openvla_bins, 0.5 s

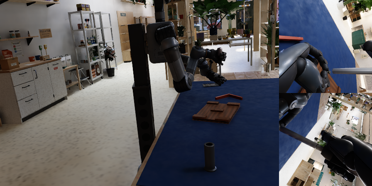R 596 -222 1691, 84 33 -43, 52 -26 81, 0, tips 66 96 78, 24 35 80, 6 29 70, -12 26 65. L 562 -90 1749, -21 25 -94, -88 -47 7, 0, tips 17 -41 107, 24 -51 109, 6 -44 68, -13 -42 61. Base. Camera 576, -11 -96 -25

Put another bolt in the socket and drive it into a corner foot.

122 132 130 125 134 120 0 128 128 128 128 128 128 128 128 128 128 128 128 128 128 128 128 128 128 0 128 128 128 128 128 128 128 128 128 128 128 128 128 128 128
